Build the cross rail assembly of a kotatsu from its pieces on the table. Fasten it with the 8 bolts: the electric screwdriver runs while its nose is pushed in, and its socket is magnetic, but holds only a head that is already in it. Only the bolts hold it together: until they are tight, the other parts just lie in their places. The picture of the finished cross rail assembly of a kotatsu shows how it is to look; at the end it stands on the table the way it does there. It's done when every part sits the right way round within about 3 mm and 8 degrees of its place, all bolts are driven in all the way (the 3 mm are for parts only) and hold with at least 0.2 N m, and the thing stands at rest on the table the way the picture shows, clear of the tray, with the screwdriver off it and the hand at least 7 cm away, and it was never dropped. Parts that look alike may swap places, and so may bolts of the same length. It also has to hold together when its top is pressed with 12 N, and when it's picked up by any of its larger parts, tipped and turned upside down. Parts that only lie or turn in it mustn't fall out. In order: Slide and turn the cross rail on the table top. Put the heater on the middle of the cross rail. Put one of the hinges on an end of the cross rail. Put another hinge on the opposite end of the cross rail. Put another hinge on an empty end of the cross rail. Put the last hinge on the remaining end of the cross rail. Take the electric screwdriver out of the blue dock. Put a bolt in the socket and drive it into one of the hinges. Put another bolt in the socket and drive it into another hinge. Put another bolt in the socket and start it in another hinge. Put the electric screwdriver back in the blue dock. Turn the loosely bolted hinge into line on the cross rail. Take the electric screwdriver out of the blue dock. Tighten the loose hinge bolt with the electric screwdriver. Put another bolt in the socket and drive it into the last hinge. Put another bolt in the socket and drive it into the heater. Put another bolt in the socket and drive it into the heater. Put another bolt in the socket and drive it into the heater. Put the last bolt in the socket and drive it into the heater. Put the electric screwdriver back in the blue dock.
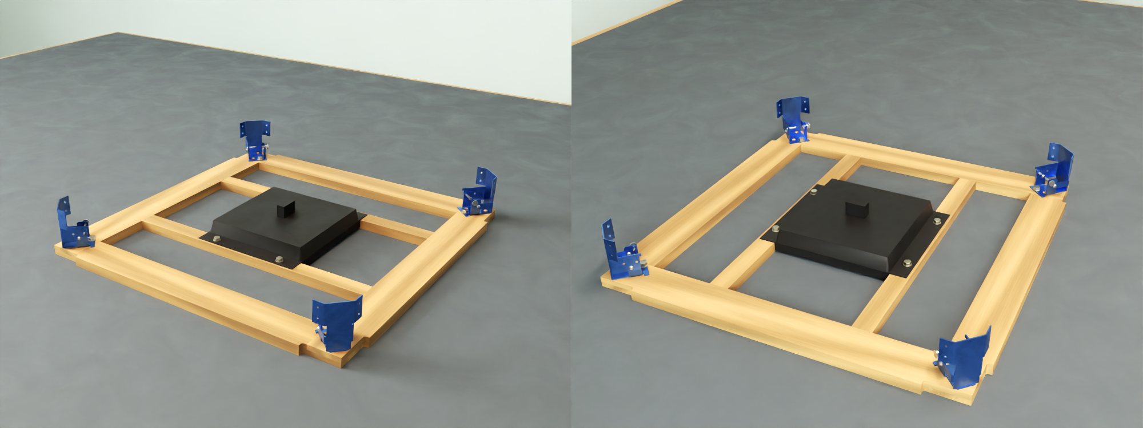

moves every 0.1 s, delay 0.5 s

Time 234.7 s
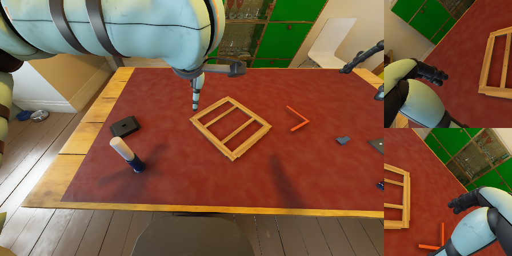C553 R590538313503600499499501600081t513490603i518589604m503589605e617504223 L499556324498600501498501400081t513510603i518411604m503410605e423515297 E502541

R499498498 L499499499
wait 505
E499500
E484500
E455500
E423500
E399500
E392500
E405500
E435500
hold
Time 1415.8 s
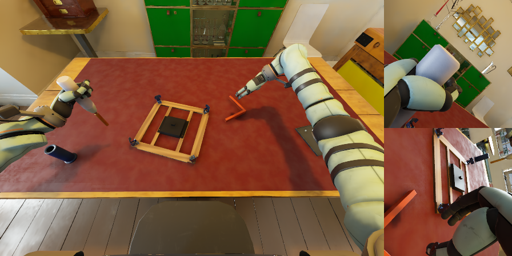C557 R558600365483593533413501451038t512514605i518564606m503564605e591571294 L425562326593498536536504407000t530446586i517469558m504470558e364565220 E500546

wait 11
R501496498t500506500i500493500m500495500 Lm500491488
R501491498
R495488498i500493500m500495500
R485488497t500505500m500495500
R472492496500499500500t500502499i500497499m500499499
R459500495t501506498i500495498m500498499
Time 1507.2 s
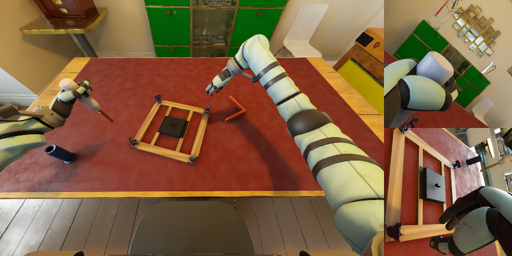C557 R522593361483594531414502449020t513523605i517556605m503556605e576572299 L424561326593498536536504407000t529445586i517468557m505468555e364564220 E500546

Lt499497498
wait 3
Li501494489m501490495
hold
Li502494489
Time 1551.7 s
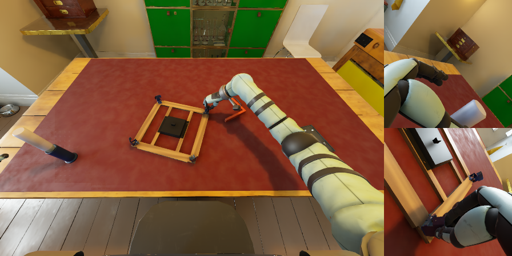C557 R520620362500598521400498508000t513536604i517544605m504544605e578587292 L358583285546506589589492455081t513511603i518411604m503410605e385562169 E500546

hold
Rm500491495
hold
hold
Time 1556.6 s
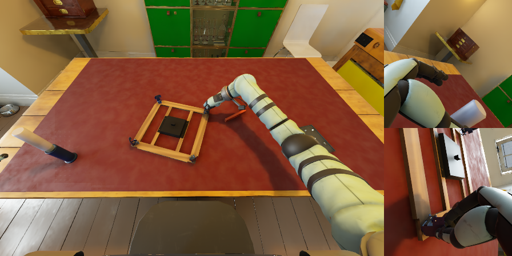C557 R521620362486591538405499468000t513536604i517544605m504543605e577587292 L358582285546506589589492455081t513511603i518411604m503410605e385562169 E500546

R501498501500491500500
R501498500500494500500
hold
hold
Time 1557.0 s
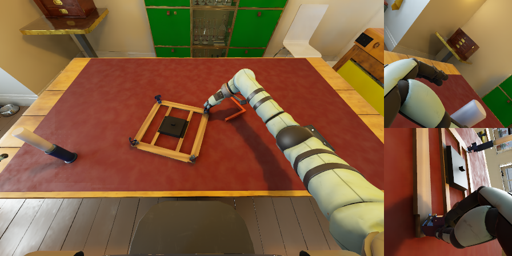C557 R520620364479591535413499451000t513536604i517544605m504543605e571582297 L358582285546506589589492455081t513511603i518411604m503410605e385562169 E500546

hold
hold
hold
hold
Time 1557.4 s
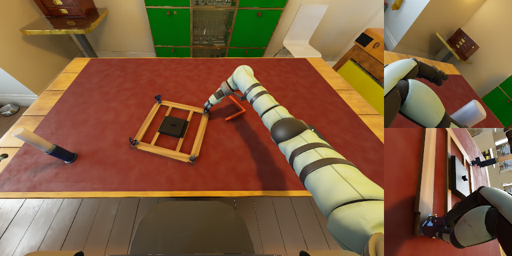C557 R520620365475591532420498441000t513536604i517544605m504543605e567579299 L358582285546506589589492455081t513511603i518411604m503410605e385562169 E500546

hold
hold
hold
hold
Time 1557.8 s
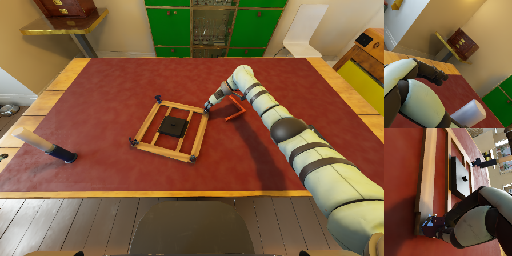C557 R520620365475591532419498441000t513536604i517544605m504543605e567579299 L358582285546506589589492455081t513511603i518411604m503410605e385562169 E500546

hold
hold
hold
Rt502518492
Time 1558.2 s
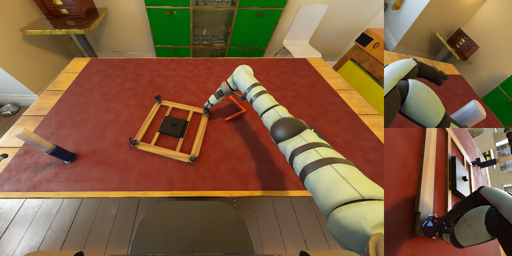C557 R520620365475591532419498441000t513536604i517544605m504543605e567579299 L358582285546506589589492455081t513511603i518411604m503410605e385562169 E500546

hold
hold
hold
hold
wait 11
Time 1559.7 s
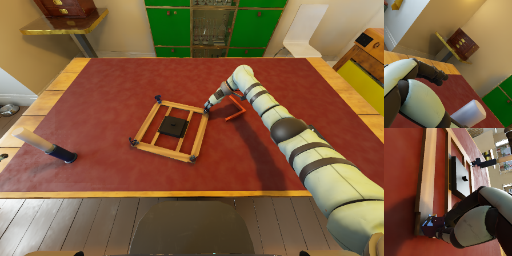C557 R520620365475591532419498441000t513536604i517544605m504543605e567579299 L358582285546506589589492455081t513511603i518411604m503410605e385562169 E500546

hold
hold
hold
hold
hold
hold
hold
hold
hold
Rm500492496
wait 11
Rt502518492
hold
hold
hold
hold
hold
hold
hold
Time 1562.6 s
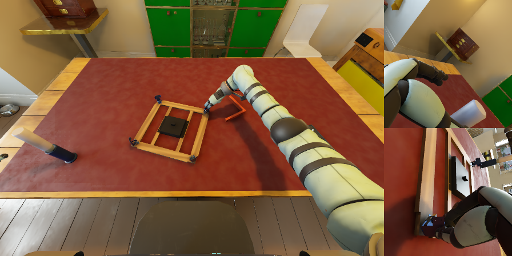C557 R520619365475591532419498441000t513536604i517544605m505543605e567579299 L358582285546506589589492455081t513511603i518411604m503410605e385562169 E500546

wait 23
R501498499501499500500
R501499499501498500500
R500499498501498501500
R501500498
R501500499500499500500
R501500499
hold
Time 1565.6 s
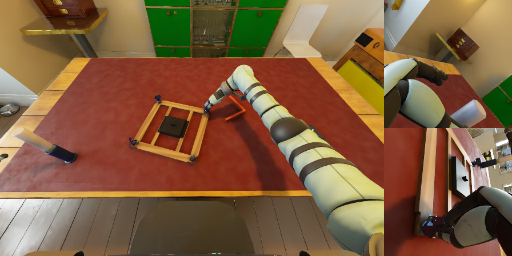C557 R520620365475591532420499440000t513536604i517544605m505543605e567579299 L358582285546506589589492455081t513511603i518411604m503410605e385562169 E500546

hold
hold
hold
hold
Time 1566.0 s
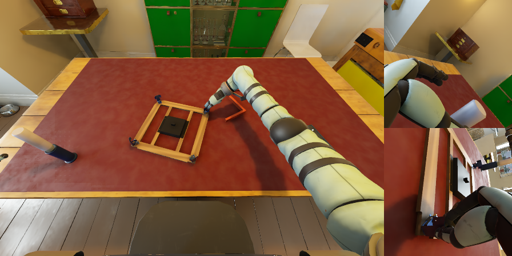C557 R520620365473591532421499438000t513536604i517544605m505543605e566579299 L358582285546506589589492455081t513511603i518411604m503410605e385562169 E500546

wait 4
Rm499493496
hold
hold
Rm501495497
Rm501495498
hold
Rm500494497
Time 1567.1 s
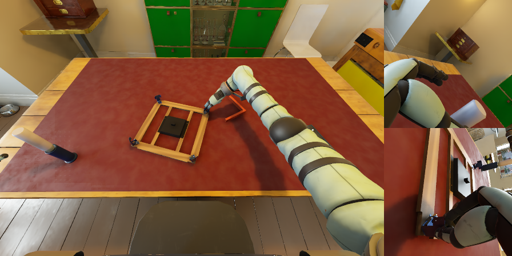C557 R520620365474591532421499438000t513536604i517544605m504543605e567579299 L358582285546506589589492455081t513511603i518411604m503410605e385562169 E500546

hold
hold
hold
hold
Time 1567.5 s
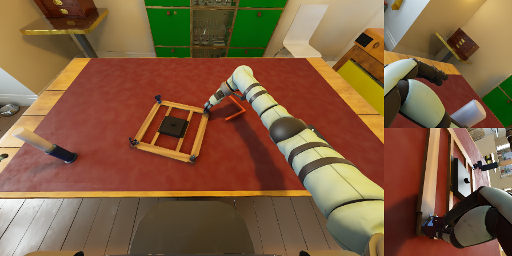C557 R520620365474591532421499438000t513536604i517544605m503544605e567579299 L358582285546506589589492455081t513511603i518411604m503410605e385562169 E500546

hold
hold
Rt501517492
hold
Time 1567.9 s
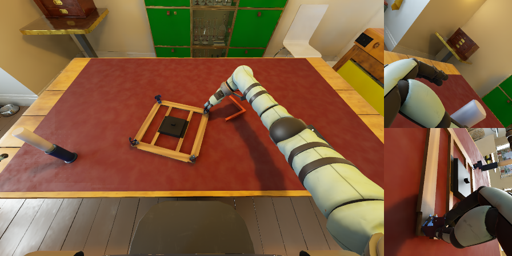C557 R520620365474591532421499438000t513536604i517544605m503543605e567579299 L358582285546506589589492455081t513511603i518411604m503410605e385562169 E500546

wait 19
Rt501516493i500490496
Rt500507498i500496499m501498499
Rt500499500i500501500m500501500
Rt500499500
Rt500498500i500502500m499502500
Rt500498500i500502500m500502500
Rt500496500i500504500m500504500
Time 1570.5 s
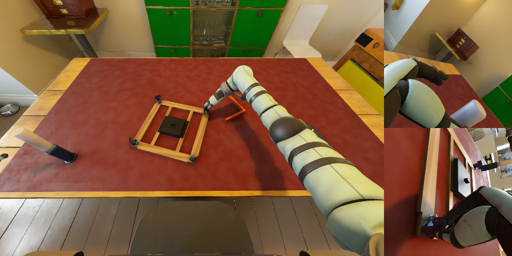C557 R520620365474591532421499438000t513536604i517544605m503543605e567579299 L358582285546506589589492455081t513511603i518411604m503410605e385562169 E500546

Rt500491500i500509500m500510500
Rt500491500m500509500
Ri501506500m501507500
hold
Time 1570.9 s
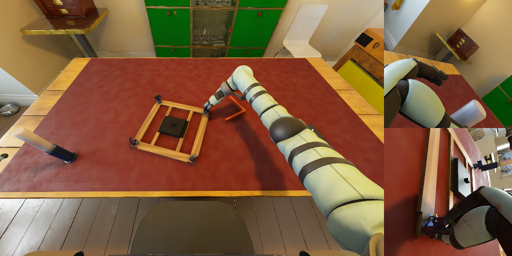C557 R520620365474591532421499438000t512533604i517546605m502545605e567579299 L358582285546506589589492455081t513511603i518411604m503410605e385562169 E500546

hold
hold
R501495498
R503490496
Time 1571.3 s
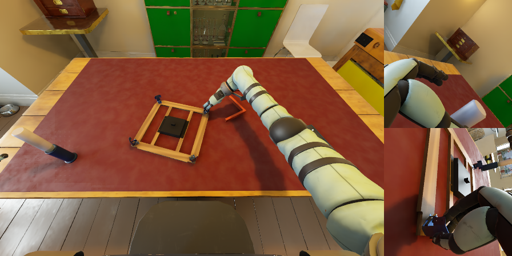C557 R520620365474591532421499438018t512525604i517555605m503555605e567579299 L358582285546506589589492455081t513511603i518411604m503410605e385562169 E500546

R505485495
R506480494
R505475494
R505471495
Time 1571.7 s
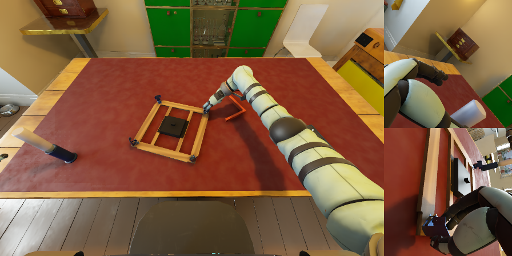C557 R520620365474591532421499438020t512524604i518556605m503556605e567579299 L358582285546506589589492455081t513511603i518411604m503410605e385562169 E500546

R504475496
R503482497
R502490498
hold
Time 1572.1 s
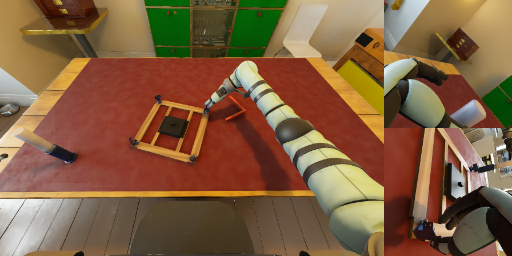C557 R522611363474591532421499439020t512523604i518556605m503556605e572579298 L358582285546506589589492455081t513511603i518411604m503410605e385562169 E500546

hold
hold
hold
R501498499
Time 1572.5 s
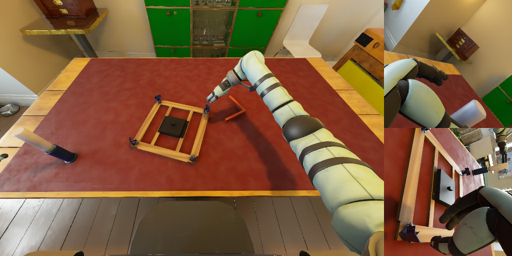C557 R523604362474591532421499438020t512523604i518556605m503556605e575576298 L358582285546506589589492455081t513511603i518411604m503410605e385562169 E500546

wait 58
L501496499
L501491499
L499491495502500502500
L495496488505500504500e506506495
Re499499500 L497507492506500504500
L504520504504500503500
L509523515502500502500
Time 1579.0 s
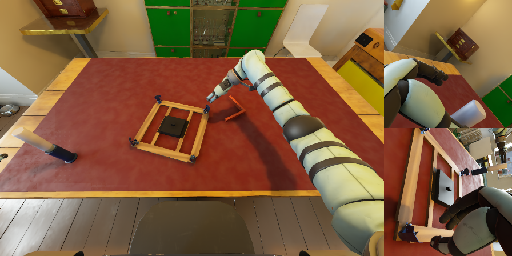C557 R523604362474591532421499438020t512523604i518556605m503556605e575576298 L358581285546506589589492455081t513511603i518411604m503410605e385561169 E500546

L512516521
L513511521
L514506520
L514503520
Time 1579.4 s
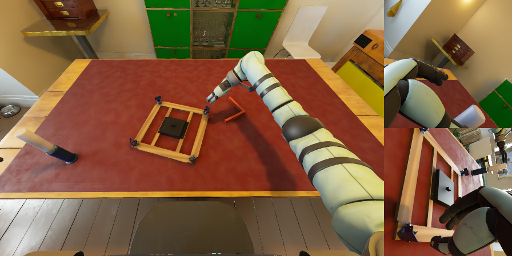C557 R523604362474591532421499438020t512523604i518556605m503556605e575577299 L357584283546503589589499454081t513511603i518411604m503410605e387569170 E500546

L513502521
L511501518
L509501513
L506500508
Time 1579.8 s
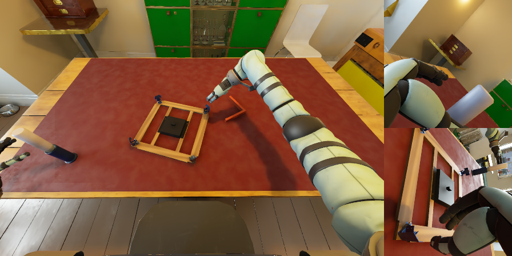C557 R523604362474591532421499438020t512523604i518556605m503556605e575576298 L361591292546502589589501454081t513511603i518411604m503410605e388580175 E500546

hold
hold
hold
hold
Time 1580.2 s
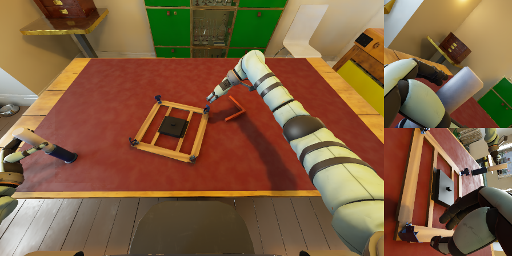C557 R523604362474591532421499438020t512523604i518556605m503556605e575576298 L366592301546502589589500454081t513511603i518411604m503410605e389589182 E500546

hold
hold
hold
hold
hold
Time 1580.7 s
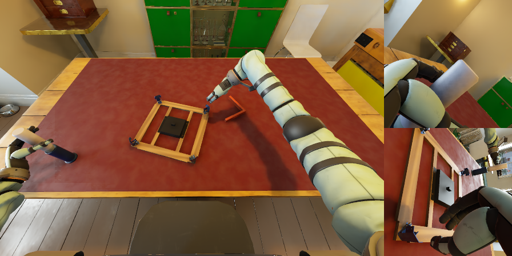C557 R523604362474591532421499438020t512523604i518556605m503556605e575576298 L367593303546502589589500454081t513511603i518411604m503410605e389589182 E500546

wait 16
L501499500
L503499503
L504498506
L505497507
L505498507
L504498507
L503498505
hold
hold
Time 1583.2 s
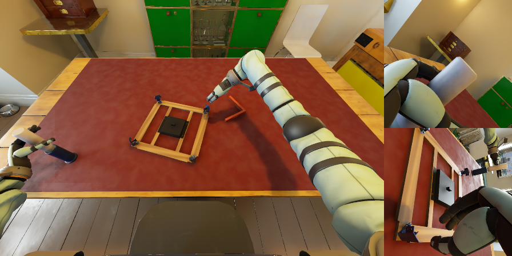C557 R523604362474591532421499438020t512523604i518556605m503556605e575576298 L368593305546502589589500454081t513511603i518411604m503410605e389592185 E500546

L501498499
hold
hold
Lt501498501i500505502m500501500
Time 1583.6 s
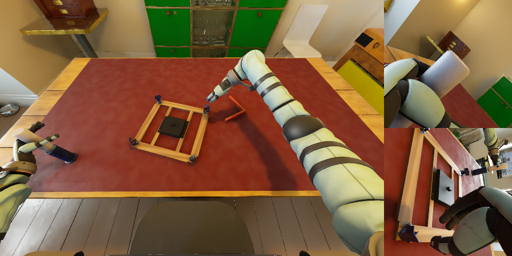C557 R523604362474591532421499438020t512523604i518556605m503556605e575576298 L369592308546502589589500454081t513511603i518411604m503410605e389594187 E500546

Lt506485503i500528500m500515499
Lt511463501i500553482m501545486
Lt514445489i500550456m501554462
Lt510452484i501526452m501540452
Lt506471484i501502466m500515462
Lt502485488i499496484m500503484
Lt501490490i500495486m500500488
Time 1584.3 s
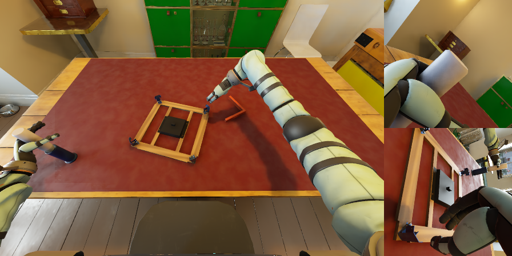C557 R523604362474591532421499438020t512523604i518556605m503556605e575576298 L369592308546502589589500454069t515505605i517428607m503418605e389594187 E500546

Lt501491490i500494485m500499487
Lt499493493i500493486m500499486
Lt500493494i500495485m500498485
Lt500494495i500494484m500497484
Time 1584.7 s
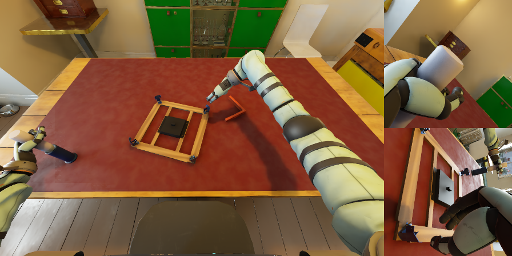C557 R523604362474591532421499438020t512523604i518556605m503556605e575576298 L369592308546502589589501454000t528454593i518468566m504467567e389594187 E500546

Lt501494496i500493484m500497484
Lt500494496i500493483m500496483
L501498498500500500500t500493496m501495482
Li500493483m501494482
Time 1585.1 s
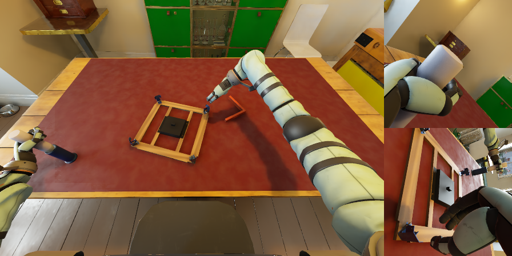C557 R523604362474591532421499438020t512523604i518556605m503556605e575576298 L369592308546502589589501454000t528449586i517468565m504468566e389594187 E500546

Lt500493496m500494481
Lt499493496i500493482
Lt499492496m500494481
hold
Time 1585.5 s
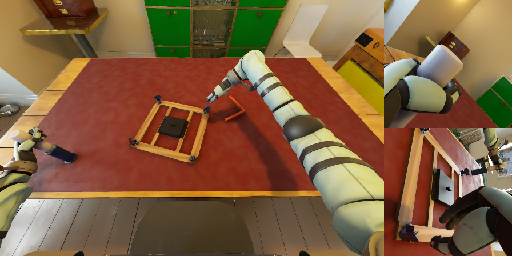C557 R523604362474591532421499438020t512523604i518556605m503556605e575576298 L369592308546502589589501454000t529447585i517469564m504469565e389594187 E500546

Lt499492496m500494481
Lt499491495i500493482m500494480
hold
Lt499490494i500493481
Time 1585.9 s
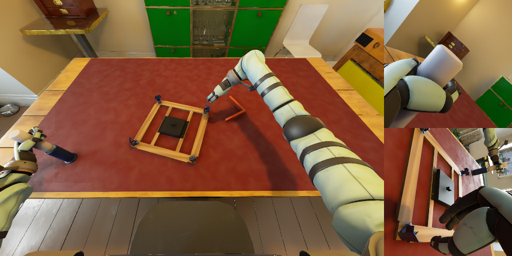C557 R523604362474591532421499438020t512523604i518556605m503556605e575576298 L370592308546501589589501454000t529447585i517469564m504470564e389594187 E500546

hold
Lm500494480
Lt499489493
Li500493481m501494479
Lt499489492i500493480
Lt499488491
Lm500493479
Li501493480
hold
Lt498488491i501494479
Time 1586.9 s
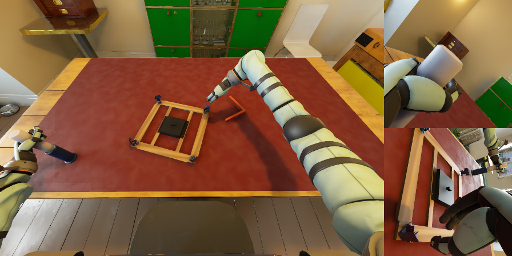C557 R523604362474591532421499438020t512523604i518556605m503556605e575576298 L370592308546501589589501454000t529447587i516469564m505471562e389594187 E500546

L501497497
L501493497
L501486497t498487491
R501498498 L501480498i500493479
L502474498
L502467499i500493478
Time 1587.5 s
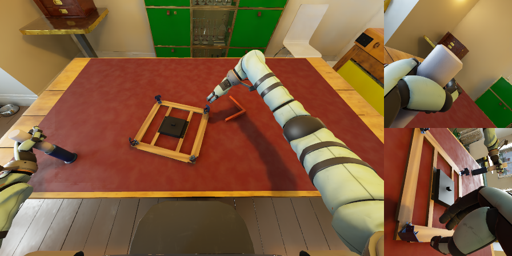C557 R523604362474591532421499438020t512523604i518556605m503556605e575576298 L370592308546501589589502454000t529446586i517470563m505472562e389594187 E500546

L501462499
L501461499t498488490
L503462499
L507464500499502501500
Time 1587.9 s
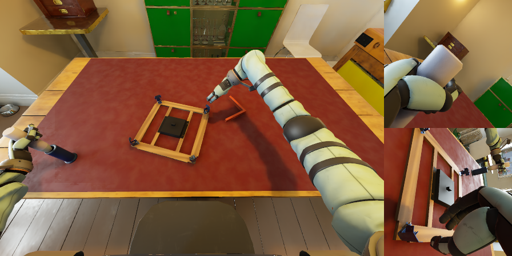C557 R523604362474591532421499438020t512523604i518556605m503556605e575576298 L370587308546501589589501454000t529446586i517470563m505472561e388592187 E500546

L517471501499505501500
L534484504500509500500
L546494506500513500500t498489492e491492509
L550497506500515500500
